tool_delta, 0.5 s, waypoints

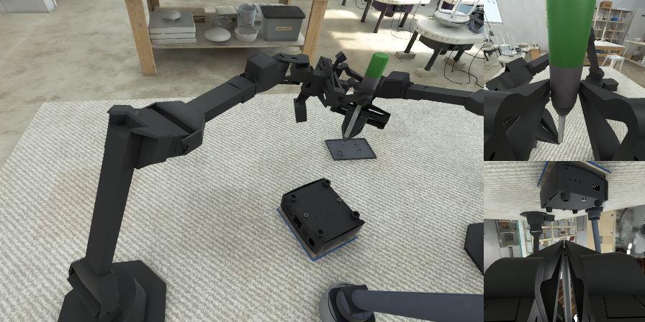R 295 457 529, -51 27 -82, 85 0 -53, 2. L 289 310 522, 98 17 -4, -4 -1 -100, 32. Camera 625, 3 73 68, 100 -5 0

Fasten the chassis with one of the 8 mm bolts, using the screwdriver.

R496500499500501500498 L500500500500500500496
